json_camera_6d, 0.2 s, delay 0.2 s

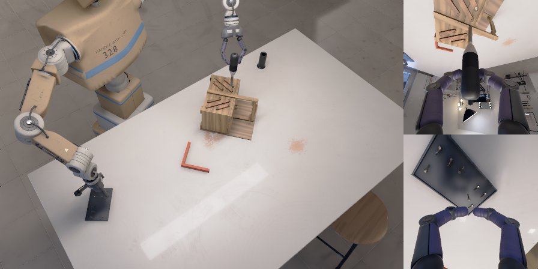R -431 243 1432, -1 48 88, -67 -65 35, 7, tips 0 -12 130, 0 12 130. L 137 -314 1422, 9 94 33, 98 -14 11, 28, tips 0 22 145, 0 -23 146. Base. Camera 2135, 0 -55 -84
{"right": {"position": [-0.431, 0.243, 1.432], "rotation": [-0.743, 0.584, -0.328, -0.670, -0.653, 0.354], "gripper": 0.007, "thumb": [0.000, -0.012, 0.130], "index": [0.000, 0.012, 0.130]}, "left": {"position": [0.137, -0.314, 1.422], "rotation": [-0.146, -0.316, 0.937, 0.985, -0.136, 0.107], "gripper": 0.028, "thumb": [0.000, 0.022, 0.145], "index": [0.000, -0.023, 0.146]}, "base": [0.000, 0.000, 0.000]}

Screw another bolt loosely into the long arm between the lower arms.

{"right": {"position": [-0.436, 0.266, 1.452], "rotation": [-0.737, 0.563, -0.373, -0.674, -0.651, 0.350], "gripper": 0.007, "thumb": [0.000, -0.012, 0.130], "index": [0.000, 0.012, 0.130]}, "left": {"position": [0.142, -0.308, 1.436], "rotation": [-0.153, -0.316, 0.936, 0.983, -0.143, 0.112], "gripper": 0.013, "thumb": [0.000, -0.005, 0.133], "index": [0.000, 0.018, 0.124]}, "base": [0.000, 0.000, 0.000]}
